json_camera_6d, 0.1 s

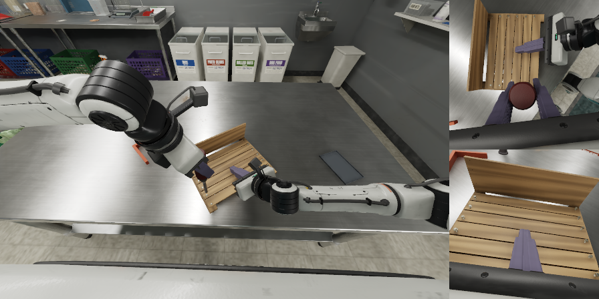R 35 80 589, -41 -13 90, 85 -40 33, 0. L -57 48 400, 25 41 87, 67 57 -47, 37. Base. Head 2 51. Camera 543, 0 -63 -78
{"right": {"position": [0.035, 0.080, 0.589], "rotation": [-0.322, -0.905, -0.278, 0.853, -0.405, 0.329], "gripper": 0.000}, "left": {"position": [-0.057, 0.048, 0.400], "rotation": [0.696, -0.706, 0.133, 0.672, 0.574, -0.468], "gripper": 0.037}, "base": [0.000, 0.000, 0.000], "head": [0.029, 0.888]}

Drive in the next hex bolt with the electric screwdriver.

{"right": {"position": [0.037, 0.084, 0.593], "rotation": [-0.326, -0.907, -0.266, 0.855, -0.403, 0.327], "gripper": 0.000}, "left": {"position": [-0.057, 0.047, 0.400], "rotation": [0.696, -0.706, 0.134, 0.672, 0.574, -0.468], "gripper": 0.020}, "base": [0.000, 0.000, 0.000], "head": [0.031, 0.888]}
